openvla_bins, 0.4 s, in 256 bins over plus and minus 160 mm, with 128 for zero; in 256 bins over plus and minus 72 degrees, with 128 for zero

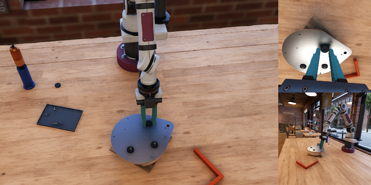R 34 102 1052, 3 78 62, 99 -10 8, 23. Camera 954, 0 -64 -77

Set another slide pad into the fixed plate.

126 130 128 128 128 128 1
